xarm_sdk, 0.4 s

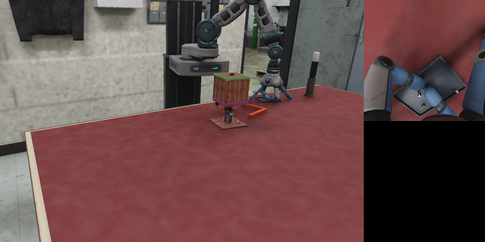R 402 312 749, 1 0 -100, -100 -2 -1, 6, tips 0 -13 127, 129 0 133, 0 13 127, -129 0 133. Base. Camera 1628 -490 1169, -90 25 -36, 26 97 2
arm.set_servo_cartesian([402.1, 312.1, 749.1, -179.6, 0.1, -88.9])
arm.set_gripper_position(34)
arm.move_thumb(0.0, -12.7, 127.1)
arm.move_index(129.3, 0.0, 132.7)
arm.move_middle(0.0, 12.7, 127.1)
arm.move_ring(-129.1, 0.0, 132.9)
base.move(0.0, 0.0, 0.0)

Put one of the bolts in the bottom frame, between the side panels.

arm.set_servo_cartesian([401.3, 311.8, 741.7, -179.5, 0.1, -85.7])
arm.set_gripper_position(3)
arm.move_thumb(0.0, -8.3, 127.4)
arm.move_index(122.2, 0.0, 139.8)
arm.move_middle(0.0, 8.3, 127.3)
arm.move_ring(-122.7, 0.0, 139.3)
